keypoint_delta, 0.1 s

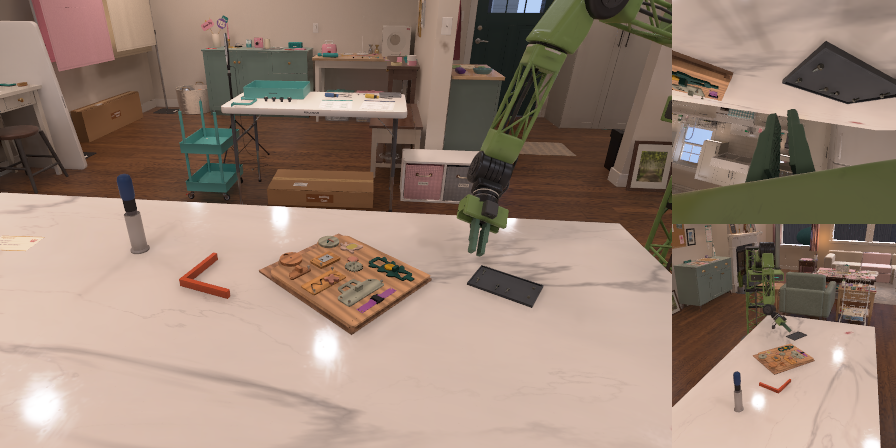R 330 530 880, -28 58 -76, 93 36 -7, 11. Base. Camera 593, 0 45 89, 100 0 0

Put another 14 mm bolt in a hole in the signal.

R534506491481498511481489497 B500500500
